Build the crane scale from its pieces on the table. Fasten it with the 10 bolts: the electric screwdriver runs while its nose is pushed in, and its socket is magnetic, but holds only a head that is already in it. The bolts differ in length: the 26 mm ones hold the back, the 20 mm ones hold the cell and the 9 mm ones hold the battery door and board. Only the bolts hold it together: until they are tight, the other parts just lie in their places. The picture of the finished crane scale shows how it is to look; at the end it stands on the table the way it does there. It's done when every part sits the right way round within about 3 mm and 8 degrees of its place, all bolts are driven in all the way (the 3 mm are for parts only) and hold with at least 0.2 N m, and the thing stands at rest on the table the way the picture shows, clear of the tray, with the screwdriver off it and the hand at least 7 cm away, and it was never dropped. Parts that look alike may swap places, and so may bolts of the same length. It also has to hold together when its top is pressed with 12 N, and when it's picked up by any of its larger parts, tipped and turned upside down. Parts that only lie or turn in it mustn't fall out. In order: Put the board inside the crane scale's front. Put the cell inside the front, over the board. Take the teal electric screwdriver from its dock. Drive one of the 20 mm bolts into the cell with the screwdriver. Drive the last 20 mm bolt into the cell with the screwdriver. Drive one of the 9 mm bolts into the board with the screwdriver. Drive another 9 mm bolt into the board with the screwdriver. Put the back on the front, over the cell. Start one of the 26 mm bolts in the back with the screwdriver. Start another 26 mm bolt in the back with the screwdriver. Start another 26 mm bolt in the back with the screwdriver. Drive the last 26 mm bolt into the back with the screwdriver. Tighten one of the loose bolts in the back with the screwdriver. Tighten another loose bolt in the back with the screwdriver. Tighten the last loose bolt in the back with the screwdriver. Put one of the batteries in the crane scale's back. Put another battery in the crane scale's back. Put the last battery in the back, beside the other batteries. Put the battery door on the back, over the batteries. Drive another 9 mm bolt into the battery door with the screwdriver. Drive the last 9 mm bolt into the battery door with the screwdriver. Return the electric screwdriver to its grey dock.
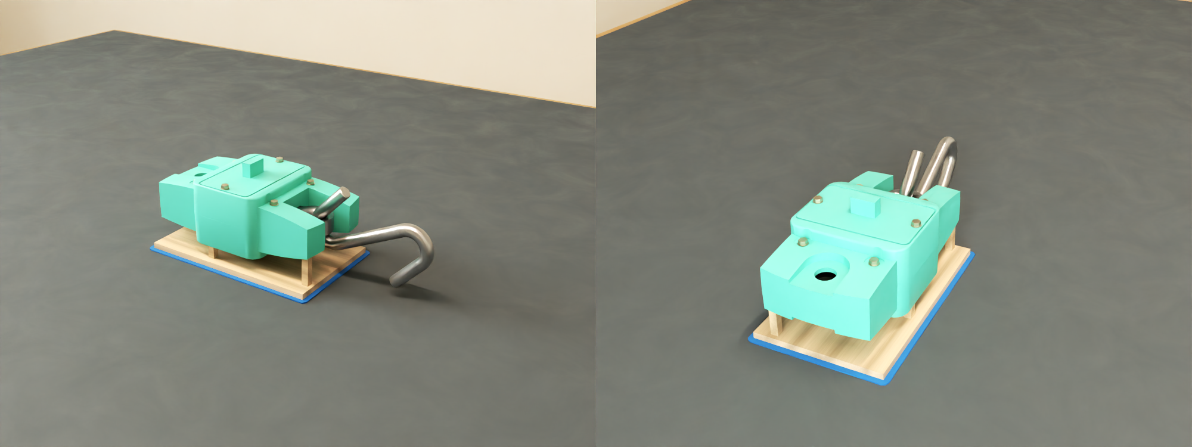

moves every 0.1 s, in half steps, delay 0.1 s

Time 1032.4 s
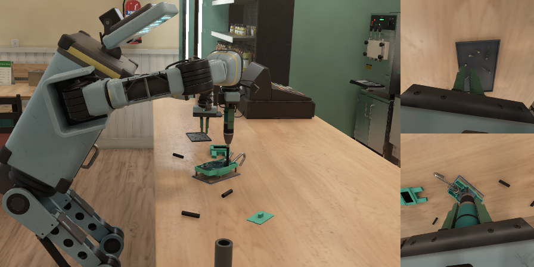C515 R529596638500600500510500400037e498542567 L510637772500600500400500506012e433582774

hold
hold
hold
hold
hold
hold
hold
hold
hold
hold
hold
hold
hold
R500500500
R500502500
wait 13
R498498498
R498494498
hold
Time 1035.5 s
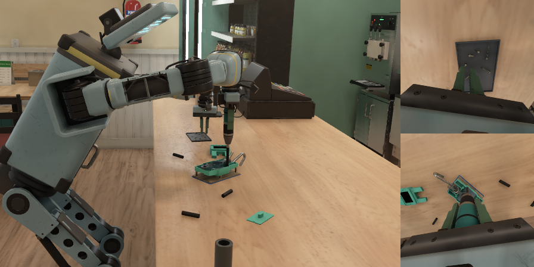C515 R529596637501600500510500400037e498542567 L510637772500600500400500506012e433582774

R500492500
R500496500
R500500502
R500502502
R500502500
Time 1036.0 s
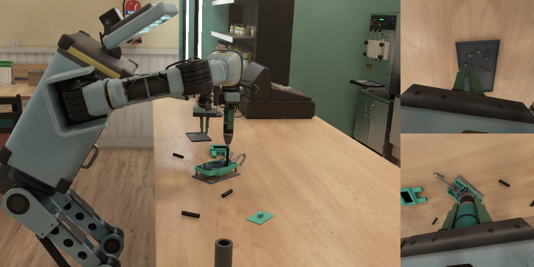C515 R529596638500600500510500400037e498542567 L510637772500600500400500506012e433582774

R500502500
hold
hold
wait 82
L500502498
R498500500 L500504494
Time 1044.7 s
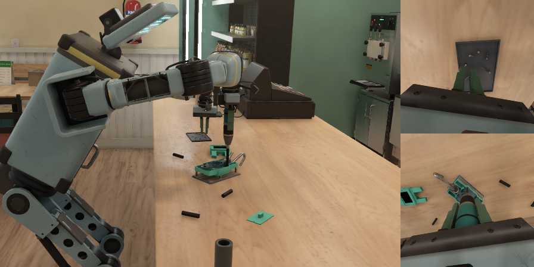C515 R529597638500600500510500400037e498542567 L510637772500600500400500506012e433582774

R498502498 L499508488500500498500
R500504498 L499512486
R500504498 L501514488
R500504498 L503516492
L502516496
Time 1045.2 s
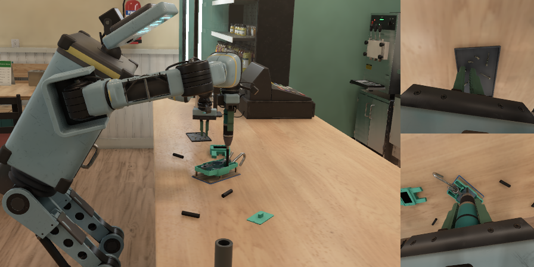C515 R529597637501600501510501400037e498543566 L510640769500600500400500506012e433583774

L500510498
R500504500 L500506498
hold
hold
L500500500502500500496
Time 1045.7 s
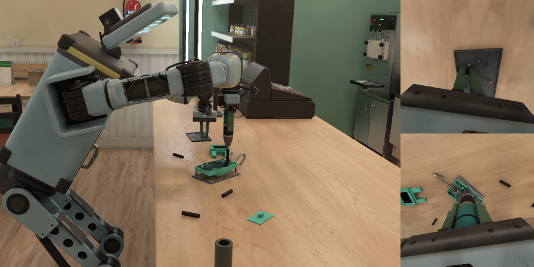C515 R529598637501600501509501400037e498543566 L510642768500600500400500506012e433584773

hold
L500500500500500500497
R500504500
hold
R498504500
R498506500
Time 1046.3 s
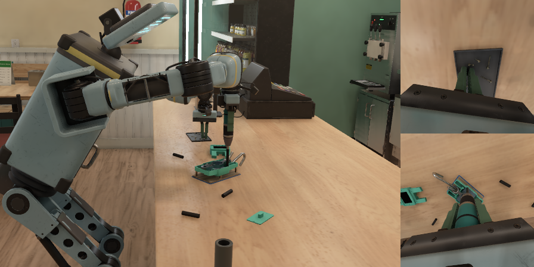C515 R529598637501600501509501400037e498543566 L510642768501600500400500506006e433584773

hold
hold
hold
R500506500
L500496500
